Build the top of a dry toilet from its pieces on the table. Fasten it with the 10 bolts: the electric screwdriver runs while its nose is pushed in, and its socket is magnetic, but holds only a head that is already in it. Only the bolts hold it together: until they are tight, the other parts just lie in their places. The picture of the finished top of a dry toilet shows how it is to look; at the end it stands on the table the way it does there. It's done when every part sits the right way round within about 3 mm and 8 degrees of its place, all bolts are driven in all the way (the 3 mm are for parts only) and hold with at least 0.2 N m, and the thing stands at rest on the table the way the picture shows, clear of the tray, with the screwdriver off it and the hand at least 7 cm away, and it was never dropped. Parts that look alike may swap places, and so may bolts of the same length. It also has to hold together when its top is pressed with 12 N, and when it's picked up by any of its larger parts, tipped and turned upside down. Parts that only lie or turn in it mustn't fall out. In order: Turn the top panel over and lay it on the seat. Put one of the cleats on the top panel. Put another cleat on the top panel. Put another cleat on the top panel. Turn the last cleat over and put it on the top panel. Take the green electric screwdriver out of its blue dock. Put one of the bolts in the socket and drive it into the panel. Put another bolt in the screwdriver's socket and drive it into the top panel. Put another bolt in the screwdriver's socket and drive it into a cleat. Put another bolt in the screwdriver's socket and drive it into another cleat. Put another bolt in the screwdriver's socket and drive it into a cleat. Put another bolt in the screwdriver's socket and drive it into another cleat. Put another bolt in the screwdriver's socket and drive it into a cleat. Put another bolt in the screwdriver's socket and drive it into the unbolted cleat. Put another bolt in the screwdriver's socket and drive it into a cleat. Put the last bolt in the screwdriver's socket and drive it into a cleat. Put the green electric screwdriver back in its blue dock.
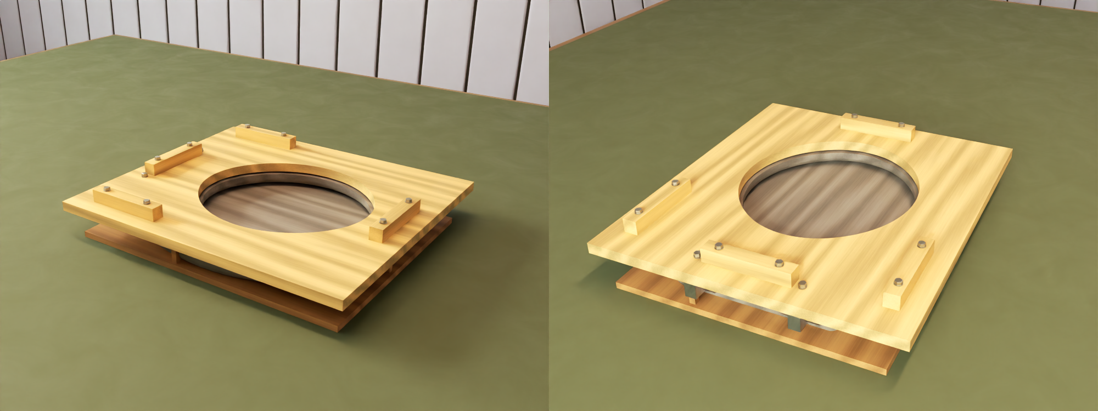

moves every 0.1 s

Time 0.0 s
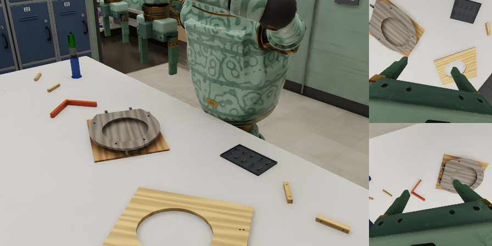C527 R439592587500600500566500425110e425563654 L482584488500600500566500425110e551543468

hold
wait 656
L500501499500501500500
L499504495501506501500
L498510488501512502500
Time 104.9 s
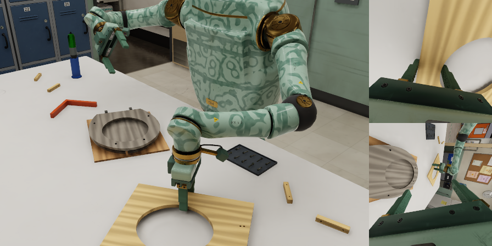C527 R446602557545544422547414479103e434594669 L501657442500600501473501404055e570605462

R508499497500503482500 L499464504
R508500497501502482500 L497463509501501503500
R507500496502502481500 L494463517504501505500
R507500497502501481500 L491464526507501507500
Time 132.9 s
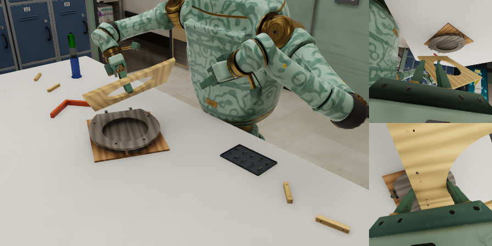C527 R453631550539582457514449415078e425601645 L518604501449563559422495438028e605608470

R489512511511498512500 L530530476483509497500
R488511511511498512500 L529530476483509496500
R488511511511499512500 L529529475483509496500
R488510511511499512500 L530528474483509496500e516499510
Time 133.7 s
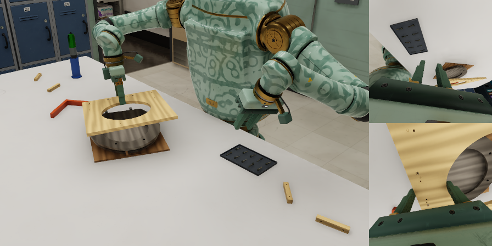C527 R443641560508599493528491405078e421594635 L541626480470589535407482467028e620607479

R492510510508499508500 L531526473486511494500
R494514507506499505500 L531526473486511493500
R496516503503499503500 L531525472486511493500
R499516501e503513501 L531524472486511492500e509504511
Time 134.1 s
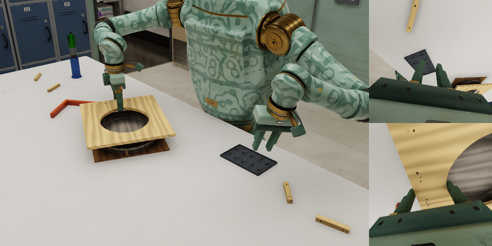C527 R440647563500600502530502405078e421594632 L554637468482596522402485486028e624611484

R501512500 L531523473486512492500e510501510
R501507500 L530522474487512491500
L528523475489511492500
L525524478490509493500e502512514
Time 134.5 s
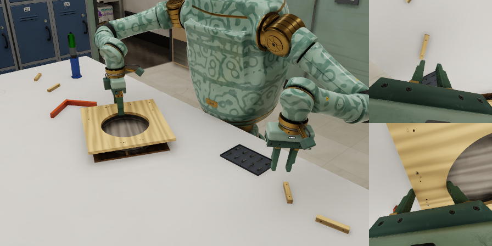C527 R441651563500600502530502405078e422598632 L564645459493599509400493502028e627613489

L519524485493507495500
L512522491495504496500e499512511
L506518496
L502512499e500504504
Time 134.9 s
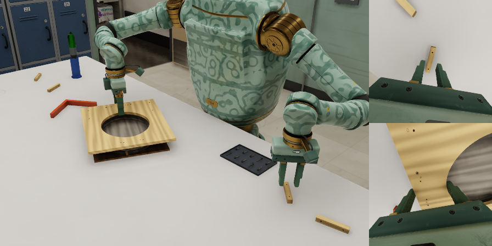C527 R441651563500600502530502405078e422598632 L569654454499600502400499509028e627618493

hold
hold
L500500500
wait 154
R500499499498500500500
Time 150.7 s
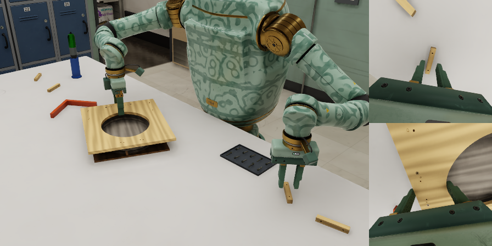C527 R441651563500600502530502405078e422598632 L569655454499600501400499509028e627618494

hold
R501500499498501500500
R501502500
R500503500
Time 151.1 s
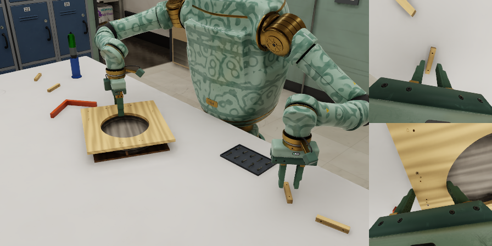C527 R441651562500600501529501404078e422598633 L569655454499600501400499509028e627618494

R500502500
R501501500
R501501500
hold
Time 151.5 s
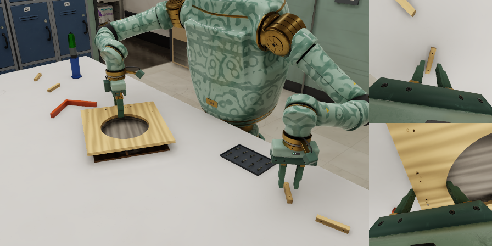C527 R441653562500600501529501404078e423599633 L569655454499600501400499509028e627618494

hold
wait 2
Re497489501
hold
hold
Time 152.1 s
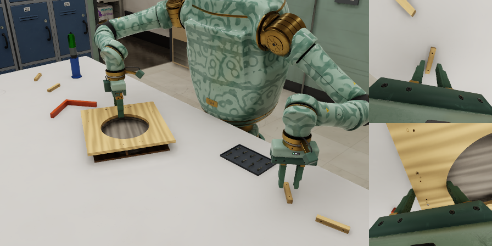C527 R440653562500600500530500404078e422596633 L569655454499600501400499509028e627618494

hold
hold
hold
hold
hold
hold
hold
hold
hold
hold
hold
hold
hold
hold
hold
hold
hold
hold
hold
hold
hold
hold
hold
hold
R501499500499500499500
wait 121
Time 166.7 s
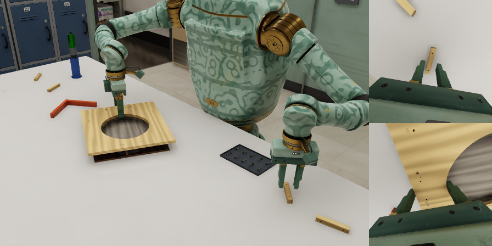C527 R441653562500600500530500404078e422596633 L569655454499600501400499509028e627618494

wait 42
R501499500499500500520
hold
hold
hold
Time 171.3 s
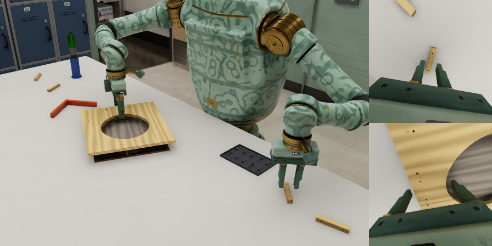C527 R441653562500600500530500404098e422596633 L569655454499600501400499509028e627618494

R500499501
R500496501 L501502500
R500491500 L501504500
R500483500 L500507500500501500500
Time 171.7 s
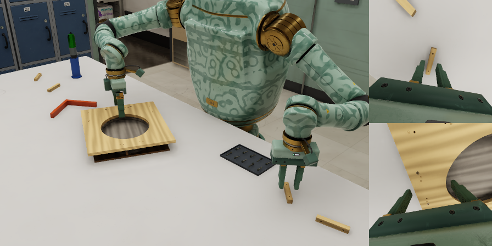C527 R441652562500600499529499404098e422595633 L569656454499600501400499509028e626619494

R499478501 L500509500
R500476501 L501509500
R500477501 L501508500
R500482500 L500505500499500499500
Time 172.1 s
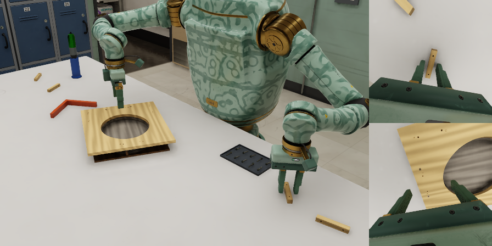C527 R441643562500600499529499404098e420589633 L569660454499600501400499510028e625622496

R500489500 L500503500
hold
hold
L500499500500500501472
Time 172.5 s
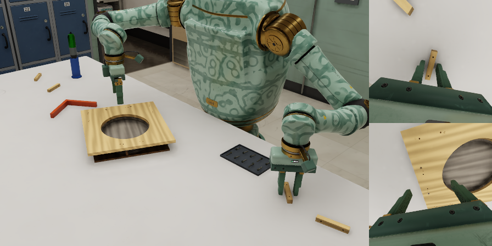C527 R441639562500600499529499404098e420588633 L569661453500600501400500510028e625623496

hold
hold
hold
hold
L501497501
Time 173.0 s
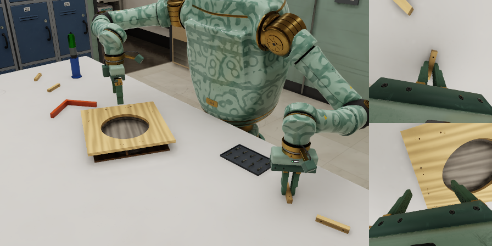C527 R441639562500600499530499404098e420588633 L569661453499600501400499510011e625623497

L501493501
L500486500
L498480499500500499500
L494477496498502499500
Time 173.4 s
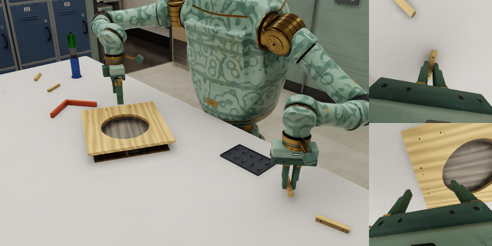C527 R441639562500600499530499404098e420588633 L569655453500600500401500510011e627618494

L489478492496505498500e497482479
L480482489494508497500
L472486485492510496500e481487471
L466489484490512495500
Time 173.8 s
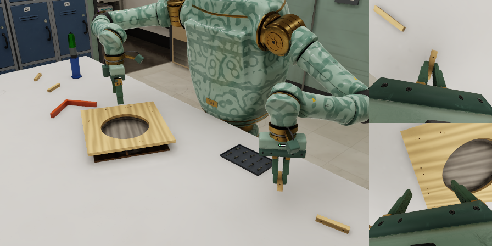C527 R440639562500600499530500404098e420588633 L560648448505599491403507521011e623611483

L463491484489513494500
L462492486489513494500e465501476
L461492487489514494500
L459491490489514493500e459503480
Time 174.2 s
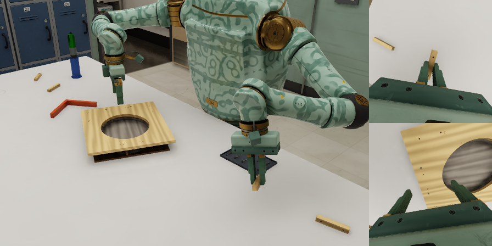C527 R441639562500600499530500404098e420588633 L546645443511596476409519536011e609609473

L459490493489513492500e458495479
L459489497490513491500e458492480
L460489500490513491500e457490483
L460489503490513491500e457485484
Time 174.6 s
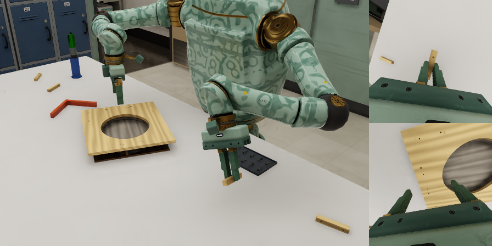C527 R440639562500600499530500404098e420588633 L527641441518589458422539548011e591606464

L462488506491512490500
L465488509491512489500e456476488
L466488511491511489500e456470489
L470487514492511488500
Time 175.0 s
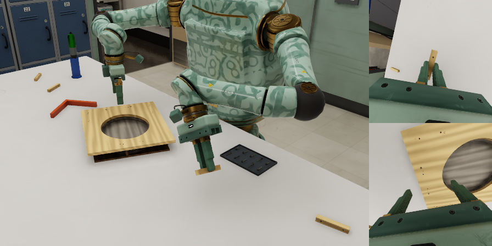C527 R441639562500600499529500404098e420588633 L513636445523579443438557553011e573596459

L472488517492511488500e454463496
L475487518492510487500
L478486519492509487500e452457506
L480486520493509486500e452457512
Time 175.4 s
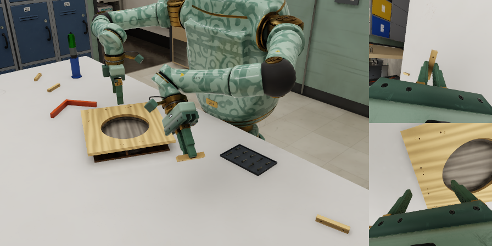C527 R440639562500600499529500404098e420588633 L504631452527568432455572553011e553581460

L482486520493508486500e453458518
L484487520493507487500
L487488518494506488500e462470523
L491491514496505490500
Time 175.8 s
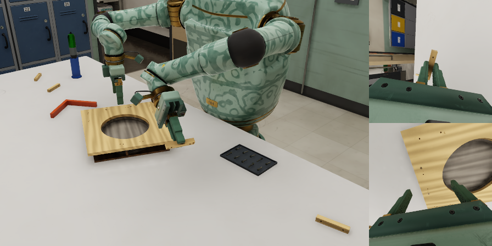C527 R441639562500600499530500404098e420588633 L496626460532553421478585548011e536566468

L494493509497503494500
R501499500 L497496505498501497500e490492509
hold
hold
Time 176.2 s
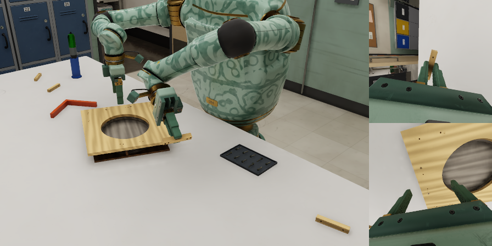C527 R441639562500600499530499404098e420587633 L495624462533550420482587546011e530561473

hold
hold
hold
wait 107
L500500501500500501500
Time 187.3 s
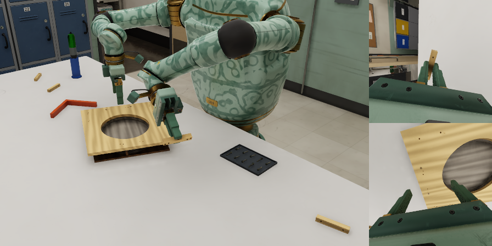C527 R441639562500600499530499404098e420588633 L495624462533550420482587547011e531561472

L499500502500499503500e499497501
L498501503500497506500
L496502504500494509500e496494504
L495503506500492512500
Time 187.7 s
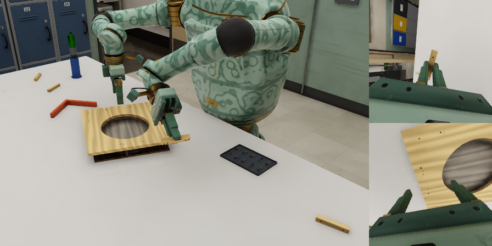C527 R441639562500600499529499404098e420588633 L494625463532552421473585546011e530560473

L494504507500491515500
L493504508500491516500
L493504507501490516500
L493504508501490516500
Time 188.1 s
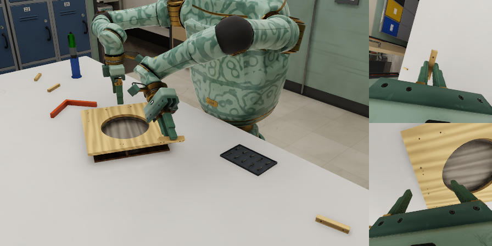C527 R441639562500600499530499404098e420588633 L491627466530561426447575540011e529560474

L494504508500489515500
L494504508500489515500
L493503507501488515500e500503499
L493504507501488515500
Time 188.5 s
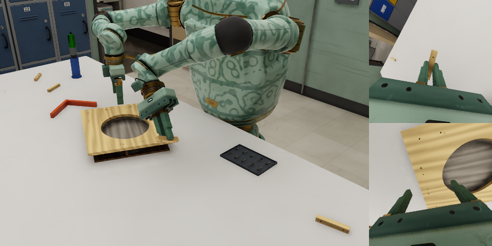C527 R441639562500600499530499404098e420588633 L488629469528568432426561530011e529560474

L494504508501488514500
L493503509501488514500
L493503508501487514500
L493503508501487514500
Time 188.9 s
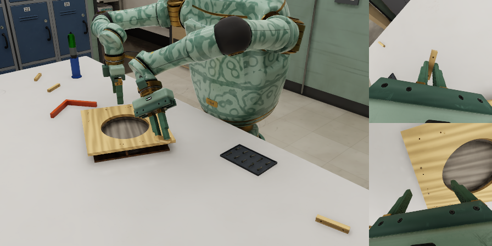C527 R441639562500600499530499404098e420588633 L486630472526573437413546517011e528560474

L493503508501487514500e500503500
L493503508501487513500
L494503508501486513500
L494504509502486513500
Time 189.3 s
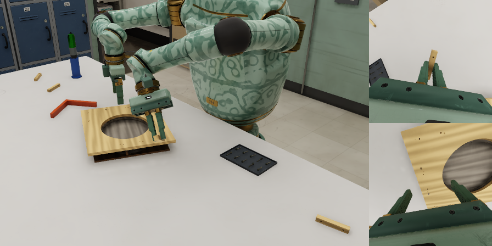C527 R441639562500600499530499404098e420588633 L483632476523579443404528500011e528561475

L493503508502486512500
L493503508502486512500
L493503509502486512500
L492503509502485511500
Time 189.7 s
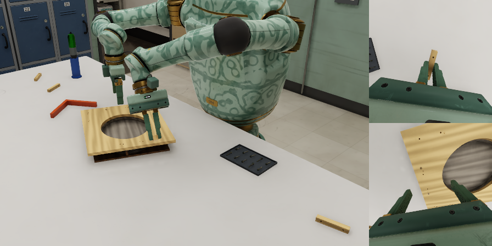C527 R441639562500600499530499404098e420588633 L479634480520585450403509478011e527560475

L492502509502485511500
L493502509502485511500
L494502509502485511500
L493502509503484510500
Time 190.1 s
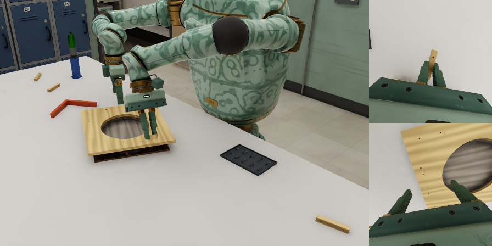C527 R441639562500600499530499404098e420587633 L476635483517589457410496457011e527560476

L493502509503484510500
L493503509503484509500
L493502509503484509500
L493502509503484509500
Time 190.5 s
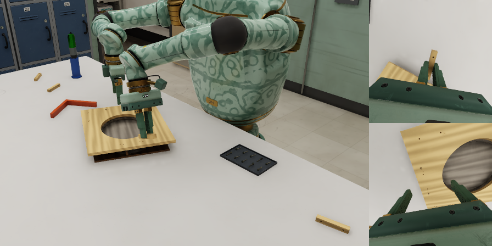C527 R441639562500600499530499404098e420588633 L473636487514592465424487437011e526560476

L493502509503483509500
L493502509504483508500
L493502509504483508500
L493502509504483508500
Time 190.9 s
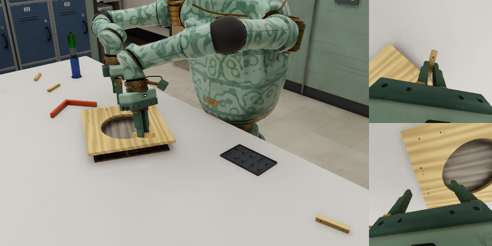C527 R441639562500600499530499404098e420588633 L470637491511596472444483419011e525560477

L493502510504483507500
L493501510504483506500
L492501509504483506500
L493501509504483506500
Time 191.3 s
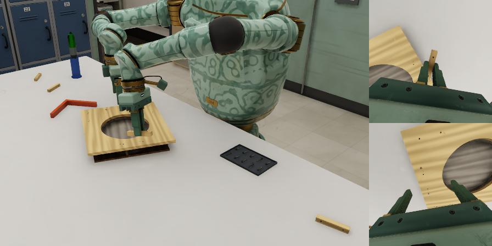C527 R441639562500600499530499404098e420588633 L467638495508598480467484407011e524560478

L493502509504483506500
L492501509504483506500
L492501509505482505500
L493501510505482505500
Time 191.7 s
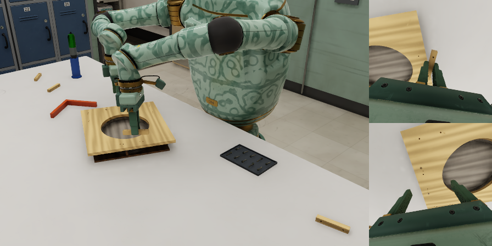C527 R441639562500600499530499404098e420587633 L463639499505599488493489401011e524561478

L493502509505483505500
L493502509505483504500
L493502509505483503500
L494504509505484503500
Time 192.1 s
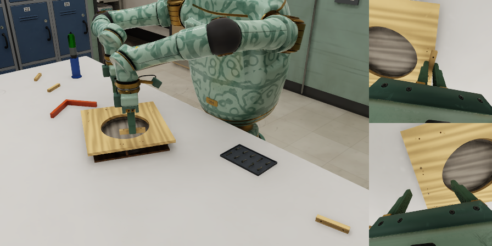C527 R441639562500600499530499404098e420588633 L461640502502600495515495401011e523562479

L495508507504487503500
L496512504503492502500
L498515502502496501500
L500514501
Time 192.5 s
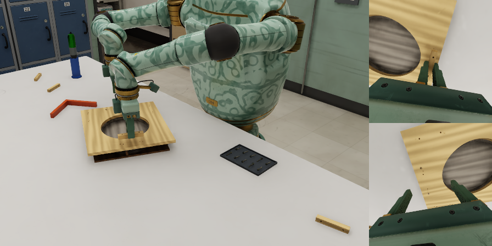C527 R441639562500600499530499404098e420588633 L459646504500600500528500404011e522565479

L501511501
L501506500
hold
L501500500499499500500
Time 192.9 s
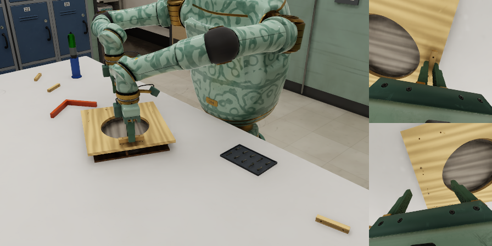C527 R441639562500600499530499404098e420587633 L459648504500600500528500404011e522567479

hold
L500499500500500500500
hold
hold
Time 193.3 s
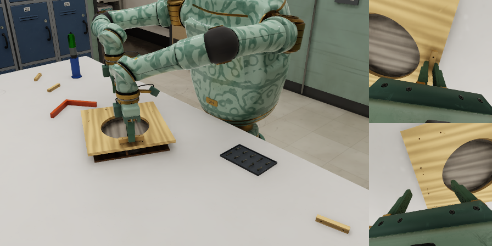C527 R441639562500600499530499404098e420588633 L459648504500600500529500404011e522567479

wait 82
L501502501
L501504501500499500500
L501505501
L500504500
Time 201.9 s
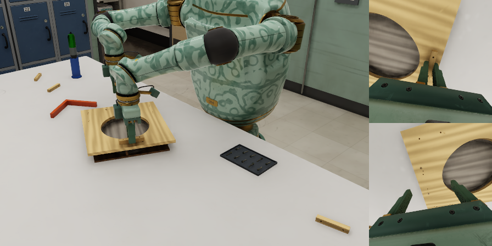C527 R441639562500600499530499404098e420588633 L459649504500600500530500405011e522568479

hold
L500501501
hold
hold
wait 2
